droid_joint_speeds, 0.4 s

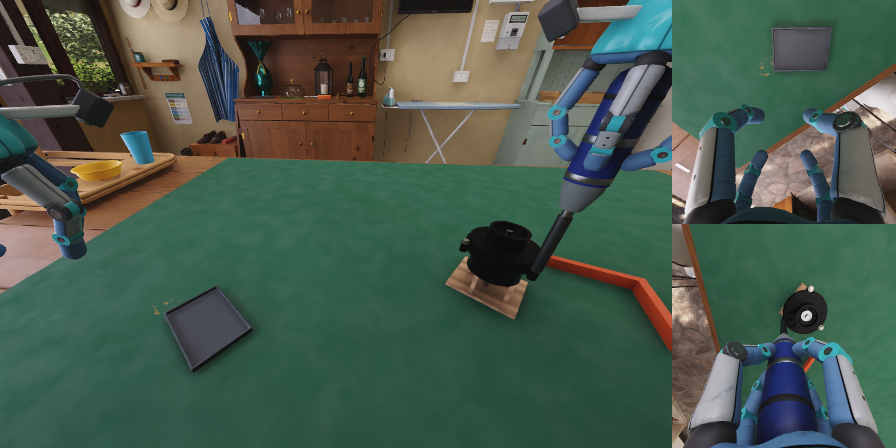R joints 67 65 -52 118 -89 99 -65, 402 -259 235, 1 -2 -100, 65 -76 2, 27, tips 0 -20 122, 21 0 122, 0 20 123, -21 0 122. L joints 65 75 -67 133 -94 83 -18, 337 276 170, 0 0 -100, 0 -100 0, 60, tips 0 36 123, 36 0 123, 0 -37 123, -37 0 123. Torso joints 445. Base. Head 0 32. Camera 166 0 300, 85 0 -52, 0 -100 0

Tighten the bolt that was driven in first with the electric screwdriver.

[-0.07, -0.04, 0.10, 0.00, -0.04, 0.07, 0.00, 0.90, 0.000, 0.000, 0.000, 0.000, 0.000, 0.000, 0.000, 0.000, 0.000, 0.000, 0.000, 0.000, 0.00, 0.00, 0.00, 0.00, -0.01, 0.00, 0.00, 0.53, 0.000, 0.000, 0.000, 0.000, 0.000, 0.000, 0.000, 0.000, 0.000, 0.000, 0.000, 0.000, 0.001, 0.000, 0.000, 0.000, 0.00, 0.00]
